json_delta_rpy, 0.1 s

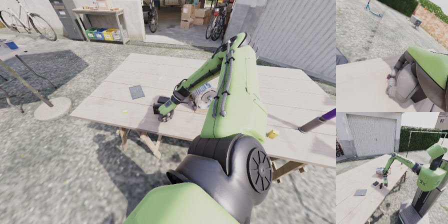R 382 -344 15, -1 15 -99, 39 91 13, 0, tips 18 35 106, 19 55 108, 6 45 64, -10 43 57. Base. Head -48 50. Camera 102 -58 575, 43 -48 -77, -74 -67 0

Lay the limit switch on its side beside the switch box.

{"arm": {"position": {"x": -0.2, "y": 0.0, "z": -5.0}, "rotation": {"roll": -1.1, "pitch": -0.6, "yaw": -0.7}}}
